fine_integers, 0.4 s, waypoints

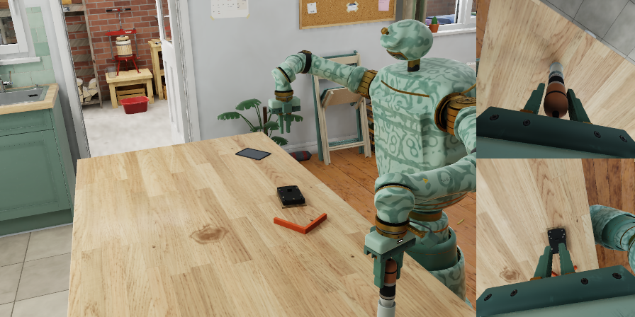R 442 -272 1012, 0 0 -100, -100 10 0, 15. L 542 547 920, 0 -2 -100, 97 26 -1, 42. Base. Camera 1084 1288 1566, -26 -89 -37, -95 30 -6
44202,-27235,101247,-21101,23260,-29,1454,54196,54685,92039,19054,24813,-302,4208,0,0,0

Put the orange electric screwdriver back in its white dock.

44190,-27243,101252,-21102,23259,-20,1454,54175,54744,92021,19013,24778,-272,5840,0,18,3
